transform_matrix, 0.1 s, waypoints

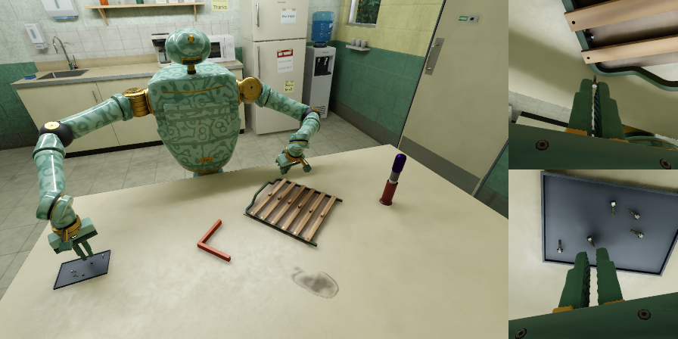R 555 -434 36, -1 0 -100, 46 -89 0, 9. L 338 331 71, -42 -10 -90, 23 -97 0, 5. Base. Camera 1193 -9 692, -81 19 -55, 25 97 -3
right matrix: 0.890 0.456 -0.005 0.555 0.456 -0.890 0.002 -0.434 -0.004 -0.004 -1.000 0.036; gripper: 0.009
left matrix: 0.877 0.226 -0.425 0.338 0.203 -0.974 -0.099 0.331 -0.436 0.000 -0.900 0.071; gripper: 0.005
base: 0.000 0.000 0.000

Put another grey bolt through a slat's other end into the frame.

right matrix: 0.890 0.457 -0.005 0.555 0.457 -0.890 0.002 -0.433 -0.004 -0.004 -1.000 0.036; gripper: 0.010
left matrix: 0.877 0.221 -0.426 0.334 0.200 -0.975 -0.095 0.336 -0.437 -0.002 -0.900 0.058
